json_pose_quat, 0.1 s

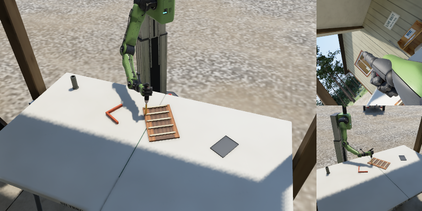R 575 -373 200, 74 67 9, 62 -73 30, 0, tips 67 95 80, 22 35 65, 5 32 60, -11 30 59. Base. Camera 1700 -1058 1197, -65 40 -65, 53 85 -1
{"arm": {"position": [0.575, -0.373, 0.200], "rotation": [0.155, -0.584, -0.336, -0.723], "gripper": 0.000, "thumb": [0.067, 0.095, 0.080], "index": [0.022, 0.035, 0.065], "middle": [0.005, 0.032, 0.060], "ring": [-0.011, 0.030, 0.059]}, "base": [0.000, 0.000, 0.000]}

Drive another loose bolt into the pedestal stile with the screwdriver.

{"arm": {"position": [0.570, -0.365, 0.198], "rotation": [0.140, -0.573, -0.356, -0.725], "thumb": [0.064, 0.096, 0.080], "index": [0.022, 0.037, 0.060], "middle": [0.005, 0.036, 0.057], "ring": [-0.012, 0.034, 0.055]}, "base": [0.000, 0.000, 0.001]}
